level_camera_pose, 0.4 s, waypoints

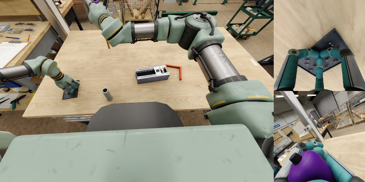R -207 179 545, -54 -4 84, 37 89 28, 12, tips 0 3 135, -13 -8 58, 20 -14 86. L -452 573 331, 0 100 0, -1 0 -100, 2, tips 0 10 130, 8 -5 129, -7 -3 129. Base. Camera 574, 0 87 49, 100 0 0
R448545386446496584537589528012t500500500i500500500m500500500 L387643333500600500499500400002t500500500i500500500m500500500 B500500500

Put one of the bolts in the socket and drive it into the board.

R448545386446497584537589527000t500503499i528519463m459514435 L387643332500600500499500400000
